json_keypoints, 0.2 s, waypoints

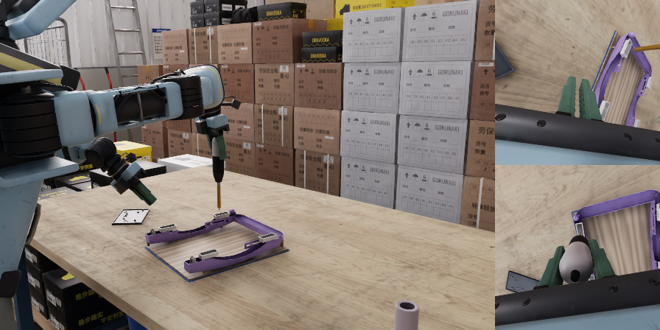R 657 -21 241, 20 -3 -98, -17 -99 -1, 35. L 515 146 96, 51 -42 -75, 9 -84 53, 8. Base. Camera -234 -1089 514, 67 71 -22, 72 -69 -2
{"right": {"points": [632.3, -17.4, 358.3, 661.4, 6.4, 241.0, 651.9, -48.2, 240.7]}, "left": {"points": [453.5, 195.8, 185.6, 516.1, 133.8, 103.0, 513.6, 157.2, 88.2]}, "base": [0.0, 0.0, 0.000]}

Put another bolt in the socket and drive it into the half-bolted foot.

{"right": {"points": [632.3, -17.4, 352.5, 658.4, -10.6, 235.2, 655.3, -30.4, 235.0]}, "left": {"points": [466.4, 211.8, 185.2, 519.0, 152.1, 94.3, 509.5, 174.4, 78.7]}, "base": [-0.1, 0.0, 0.000]}
